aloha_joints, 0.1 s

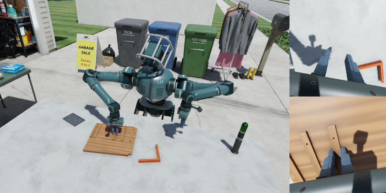R joints 112 39 -124 110 -80 66 54, 427 -170 30, 0 0 -100, 17 -99 0, 14. L joints 136 65 -123 125 -69 88 -46, 350 271 158, 0 0 -100, 99 -17 0, 34. Torso joints 257. Base. Camera 1360 266 930, -83 -21 -51, -27 96 4
[2.378, 1.133, -2.153, 2.180, -1.211, 1.533, -0.801, 0.31, 1.958, 0.673, -2.169, 1.922, -1.393, 1.146, 0.951, 0.13, 0.257, 0.000, 0.000, 0.000]

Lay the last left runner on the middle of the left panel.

[2.378, 1.133, -2.153, 2.180, -1.211, 1.533, -0.801, 0.31, 1.955, 0.677, -2.171, 1.922, -1.394, 1.145, 0.942, 0.00, 0.257, 0.000, 0.000, 0.000]
